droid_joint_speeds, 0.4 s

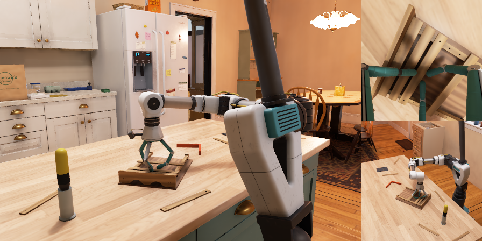R joints 101 28 -82 94 -93 97 -55, 569 -20 13, 0 0 -100, 51 -86 0, 25, tips 0 -20 167, 15 11 166, -15 11 167. Torso joints 163. Base. Camera -252 647 446, 69 -69 -20, -71 -70 -1

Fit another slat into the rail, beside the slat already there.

[0.06, 0.00, 0.00, -0.02, 0.06, 0.03, -0.01, 0.81, 0.000, -0.004, -0.001, 0.010, 0.002, 0.001, -0.010, 0.002, 0.001, 0.003, 0.000, 0.000, 0.000]
